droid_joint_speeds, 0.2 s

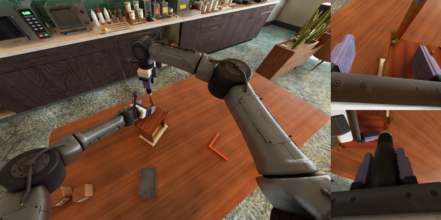R joints 98 22 -93 62 97 -93 -7, 666 -163 379, 0 1 -100, 73 -69 0, 34. L joints 84 7 -114 68 28 -5 -112, 666 -123 213, 50 -74 -46, -83 -56 0, 94. Torso joints 385. Base. Head -27 54. Camera 225 -33 765, 52 -27 -81, -45 -89 0

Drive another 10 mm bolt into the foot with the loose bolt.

[0.16, 0.22, 0.07, 0.45, 0.08, -0.15, 0.25, 1.00, 0.25, 0.17, 0.03, 0.40, 0.56, -0.21, -0.27, 0.43, -0.016, 0.000, 0.000, 0.00, 0.00, 0.00]
